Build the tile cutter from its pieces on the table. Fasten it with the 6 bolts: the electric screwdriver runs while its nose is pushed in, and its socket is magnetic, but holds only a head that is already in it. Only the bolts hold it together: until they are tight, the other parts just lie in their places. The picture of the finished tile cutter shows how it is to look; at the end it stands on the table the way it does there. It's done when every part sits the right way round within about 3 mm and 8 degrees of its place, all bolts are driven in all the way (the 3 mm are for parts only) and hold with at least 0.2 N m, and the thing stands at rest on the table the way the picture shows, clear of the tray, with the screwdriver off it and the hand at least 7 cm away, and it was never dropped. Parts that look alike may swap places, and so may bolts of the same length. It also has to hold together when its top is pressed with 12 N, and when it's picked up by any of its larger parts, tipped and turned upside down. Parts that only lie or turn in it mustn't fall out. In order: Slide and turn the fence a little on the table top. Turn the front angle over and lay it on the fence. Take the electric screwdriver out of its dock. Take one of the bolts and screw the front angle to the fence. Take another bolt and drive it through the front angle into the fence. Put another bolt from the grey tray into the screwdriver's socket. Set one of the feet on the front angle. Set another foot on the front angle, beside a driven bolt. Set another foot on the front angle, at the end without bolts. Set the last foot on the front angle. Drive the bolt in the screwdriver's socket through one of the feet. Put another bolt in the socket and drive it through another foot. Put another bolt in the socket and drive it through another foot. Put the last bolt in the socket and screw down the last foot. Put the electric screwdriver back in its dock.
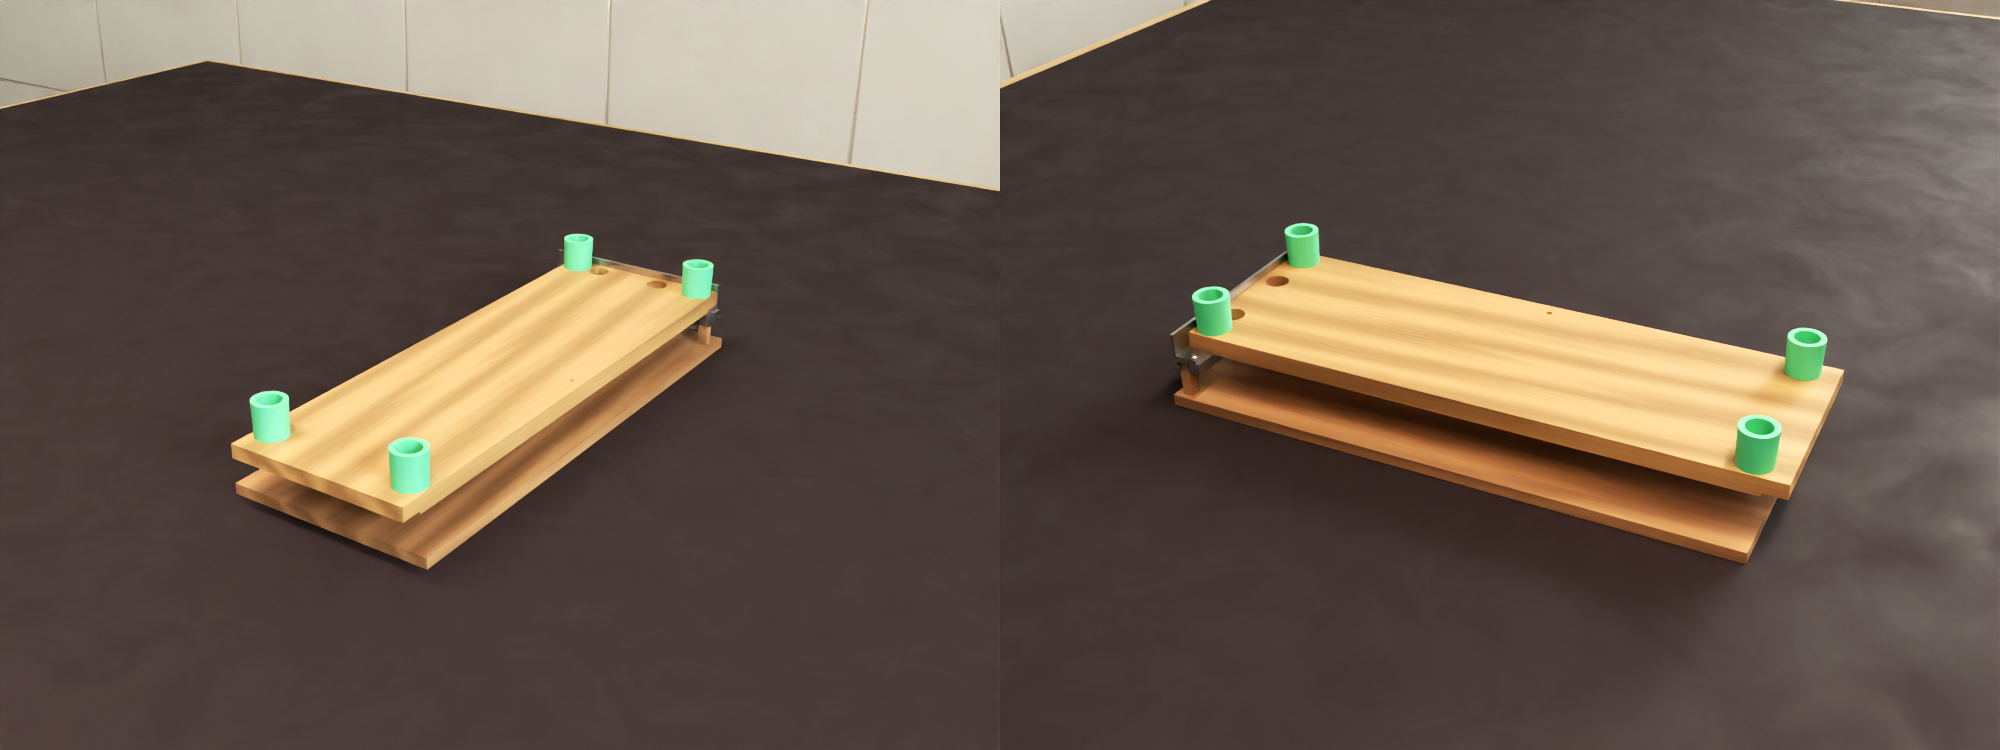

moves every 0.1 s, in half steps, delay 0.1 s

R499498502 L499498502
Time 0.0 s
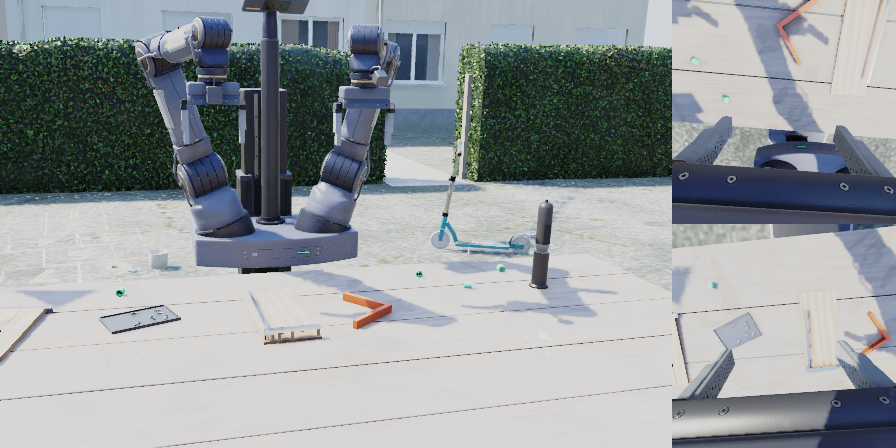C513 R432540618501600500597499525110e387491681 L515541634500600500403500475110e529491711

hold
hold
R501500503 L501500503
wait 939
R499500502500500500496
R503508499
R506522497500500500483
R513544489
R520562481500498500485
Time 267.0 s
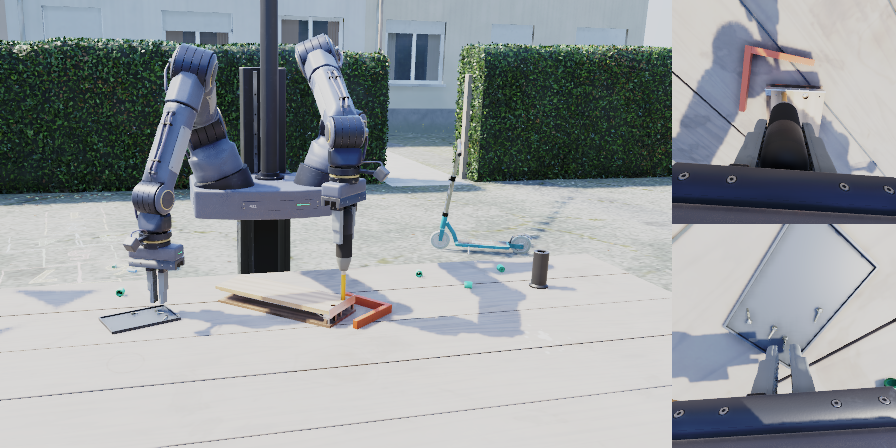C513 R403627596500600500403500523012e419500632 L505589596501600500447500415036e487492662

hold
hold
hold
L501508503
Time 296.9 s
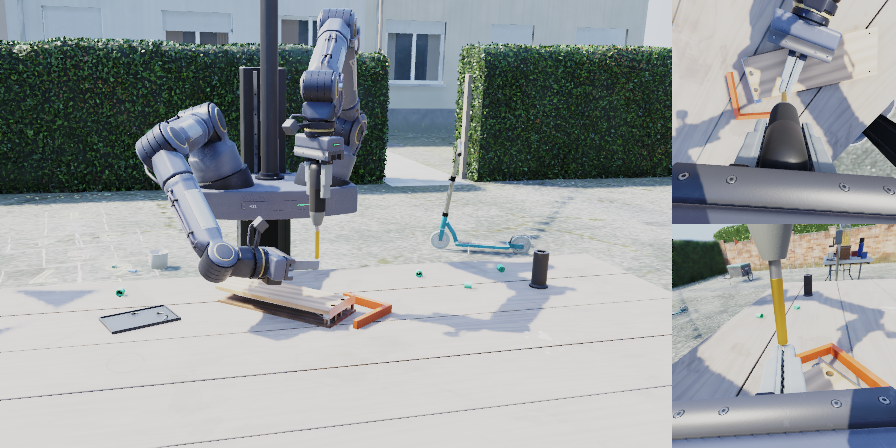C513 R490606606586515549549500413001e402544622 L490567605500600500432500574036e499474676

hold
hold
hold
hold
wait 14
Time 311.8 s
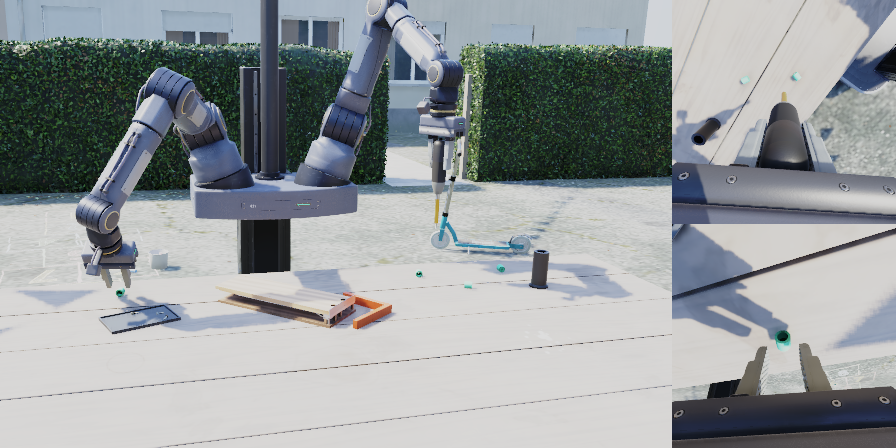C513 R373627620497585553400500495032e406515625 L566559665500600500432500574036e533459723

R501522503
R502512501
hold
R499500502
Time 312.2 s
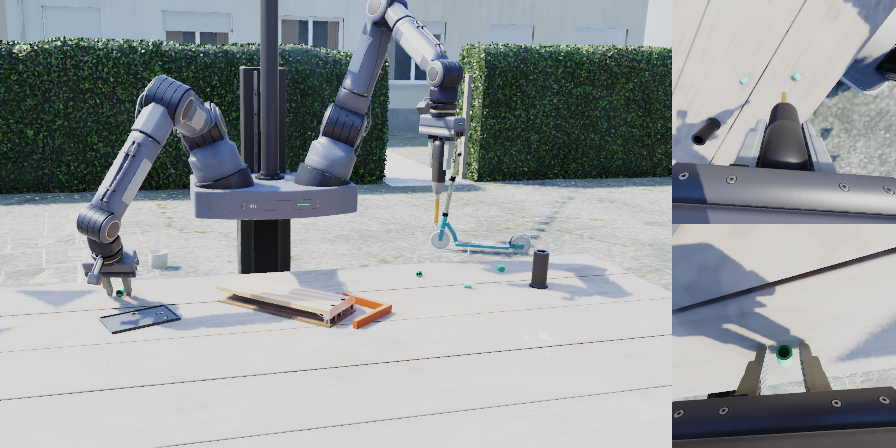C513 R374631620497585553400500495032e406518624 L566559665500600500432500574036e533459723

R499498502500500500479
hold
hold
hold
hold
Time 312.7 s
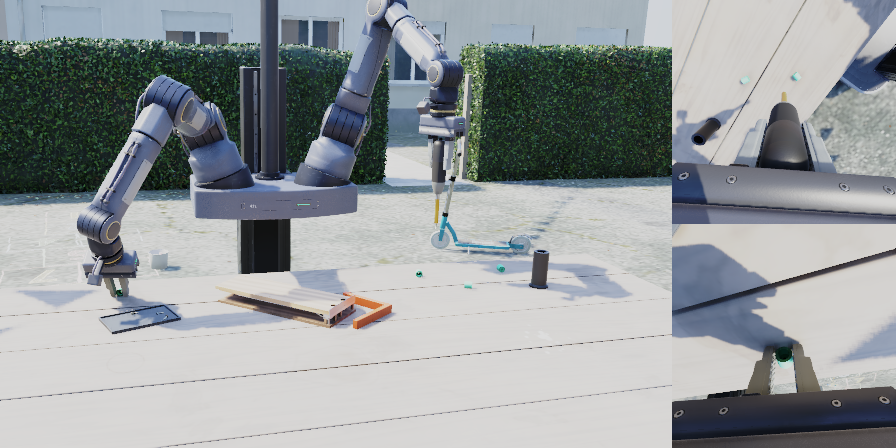C513 R374631620497585553400500495017e406518624 L566559665500600500432500574036e533459723

hold
R499500502500500500492
hold
hold
R499498502
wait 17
R502488501e494490503
R503474502
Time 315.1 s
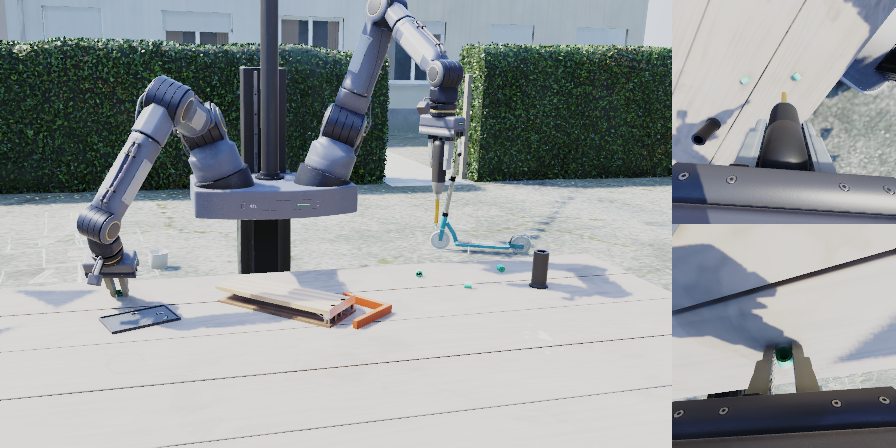C513 R374631620497585553400500495017e406517624 L566559665500600500432500574036e533459723

R513464501501490489500
R527460501505478475500
R538466501504468464500
R545476502504462456500
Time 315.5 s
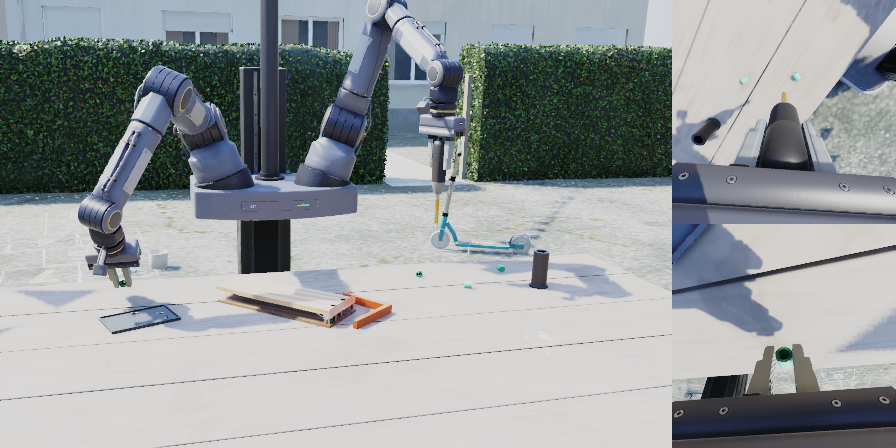C513 R378623620502584554402513483017e404510626 L566559665500600500432500574036e533459723

R548484504503460454500
R552486502501460453500
R554490503500460452500
R555492501498460451500
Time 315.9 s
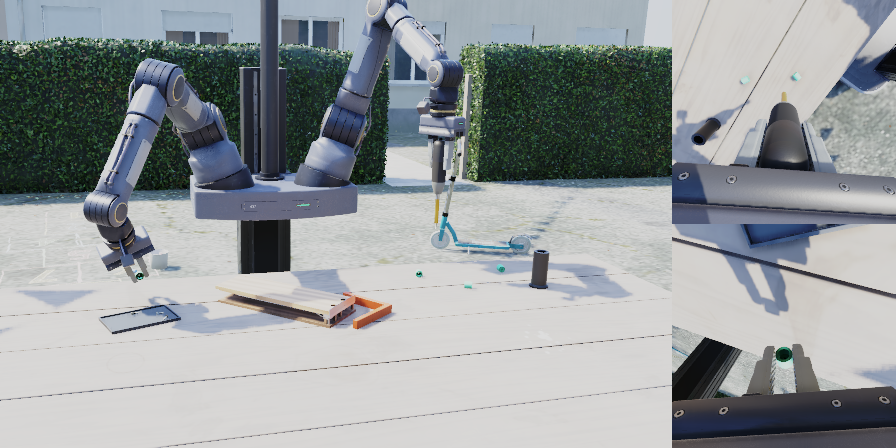C513 R389620620513581557422544456017e399507628 L566559665500600500432500574036e533459723

R553492500496462450500
R554492498493462450500
R554492498492462449500
R555490501491464451500
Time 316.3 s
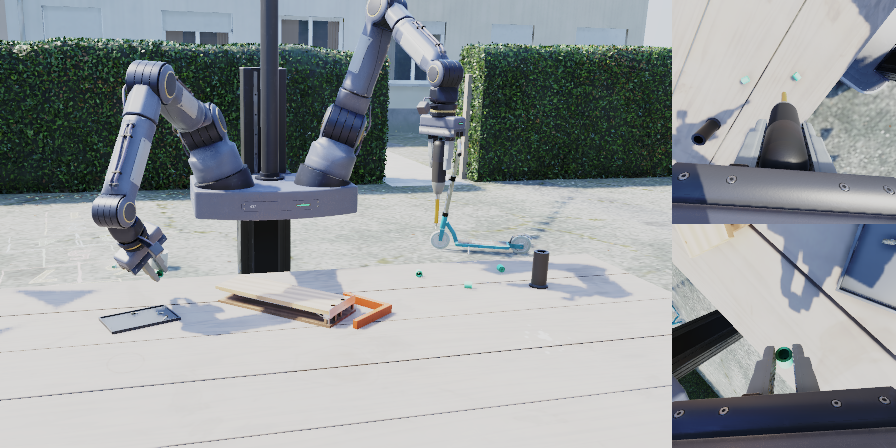C513 R401618619525577559459564435017e394508628 L566559665500600500432500574036e533459723

R554490503489466450500
R555490501487466449500
R553490500485468450500
R551490499483468449500
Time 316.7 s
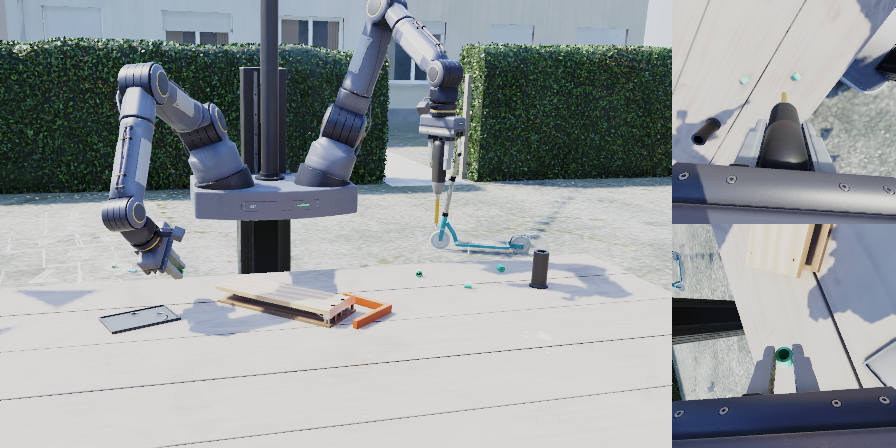C513 R413616619537571560504564423017e390510628 L566559665500600500432500574036e533459723

R547490499483468449500
R548490500480468450500
R548494500478472449500
R549498498477472451500
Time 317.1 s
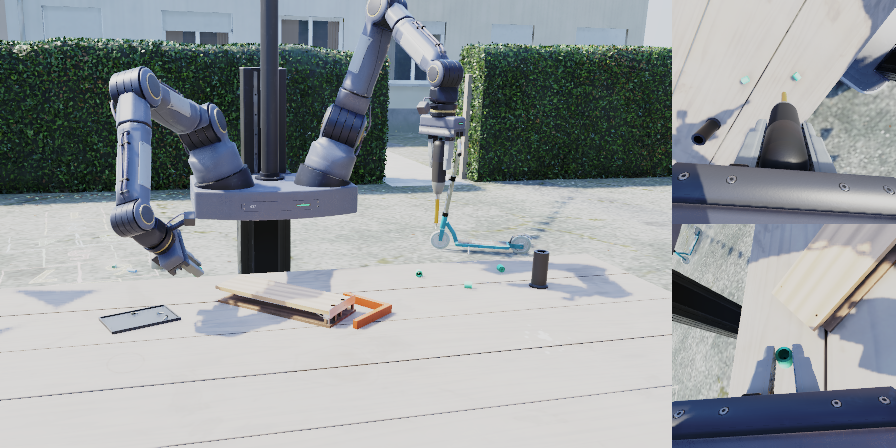C513 R424614618548564560544542421017e385514628 L566559665500600500432500574036e533459723

R548500497476474452500
R546502496477476455500
R533504498483484465500
R521504500488490477500
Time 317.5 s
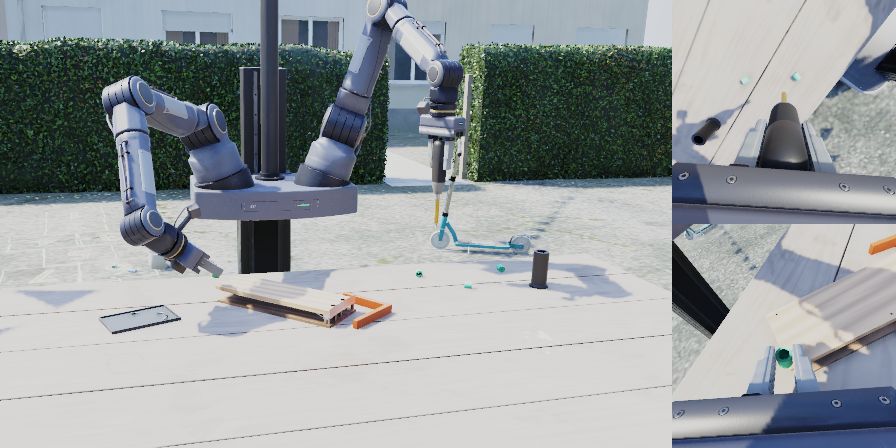C513 R434615617557557560568508427017e382521627 L566559665500600500432500574036e533459723

R511500501492494489500
hold
hold
hold
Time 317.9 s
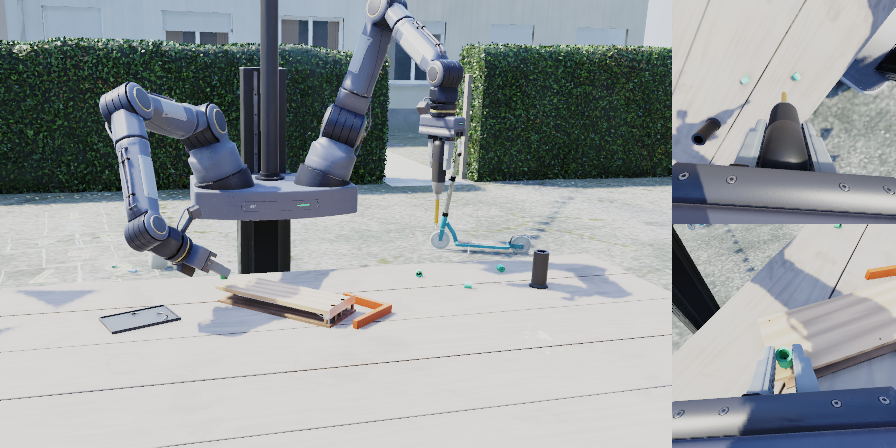C513 R436615617559555559571500430017e382522627 L566559665500600500432500574036e533459723

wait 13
R499500502
R499506502499500502500
R499514502500500504500
R499516502502500505500
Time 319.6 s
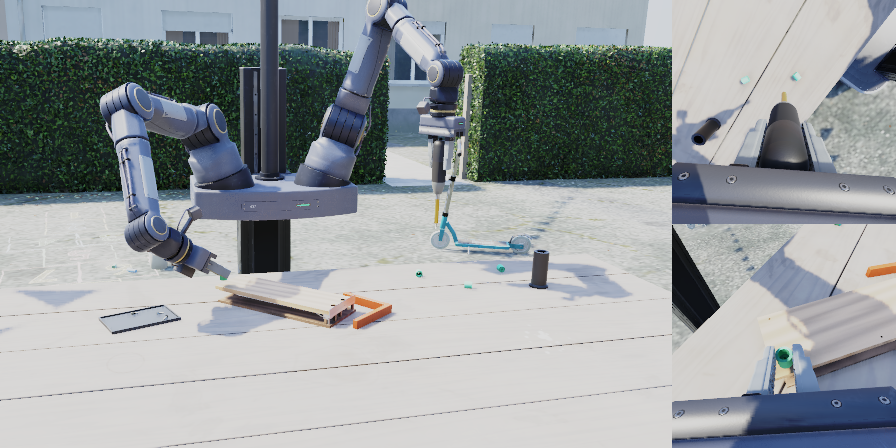C513 R436617617558556559571501429017e382522627 L566559665500600500432500574036e533459723

R499514502
R501508503499500502500
R499506502
R499502502
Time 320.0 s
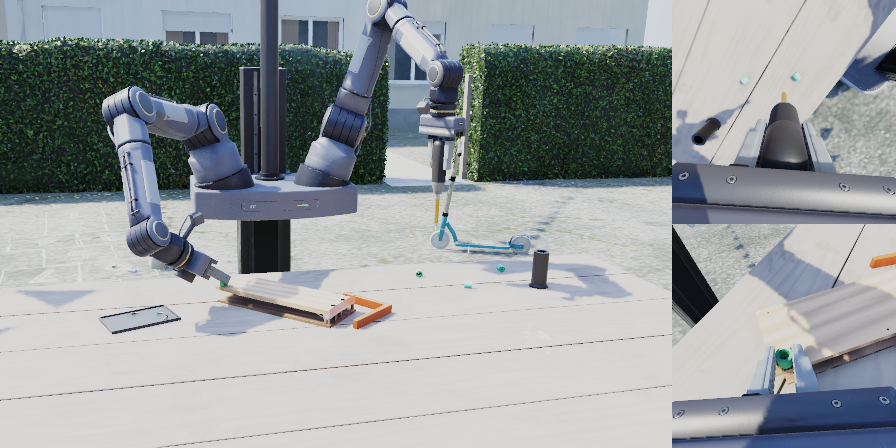C513 R436619617557557559571503429017e383524626 L566559665500600500432500574036e533459723

hold
hold
hold
hold
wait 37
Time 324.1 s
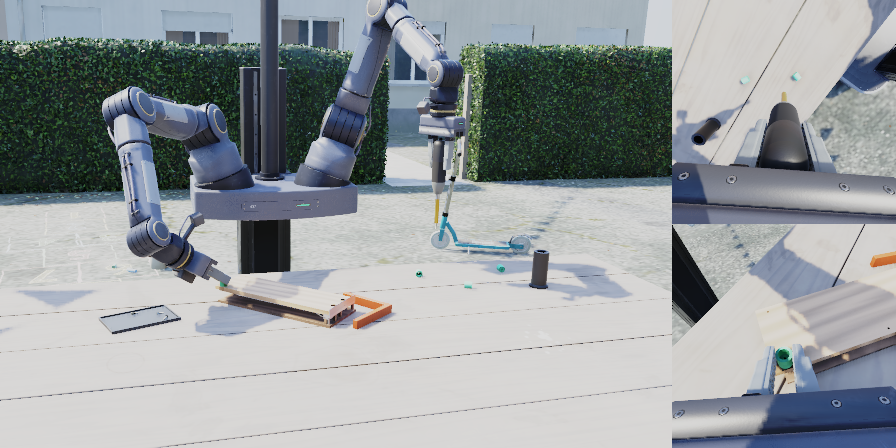C513 R436619617557557559571503429017e383524626 L566559665500600500432500574036e533459723

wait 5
R499498502500500500514
R499498502500500500512
hold
hold
hold
hold
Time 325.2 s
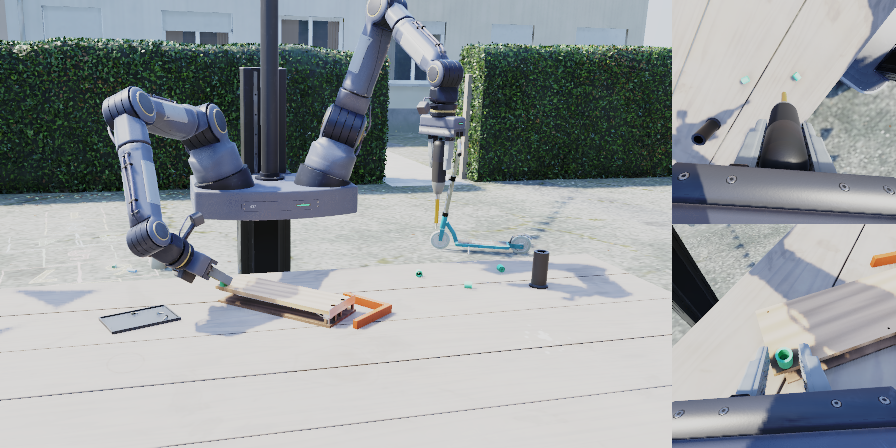C513 R436619617557557559571503429029e383524626 L566559665500600500432500574036e533459723

hold
R498492499
R497480498
R494460499
R493442501
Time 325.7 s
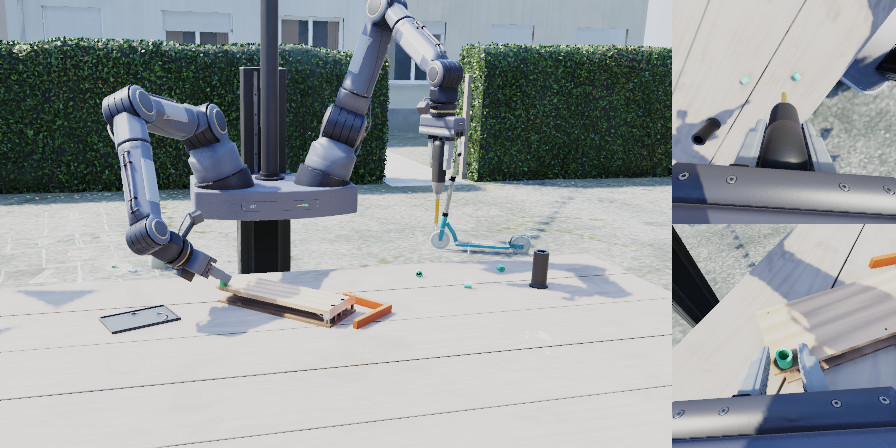C513 R436616616557557559571503429029e383520627 L566559665500600500432500574036e533459723

R495426497
R496416495
R497418496e491450520
R499422497
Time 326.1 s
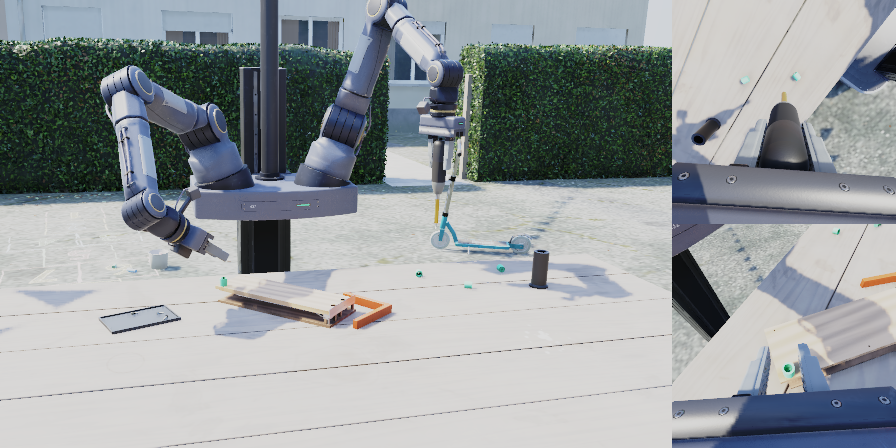C513 R435600615557557559571503429029e381508632 L566559665500600500432500574036e533459723

R501442498
R505464503
R503480504
hold
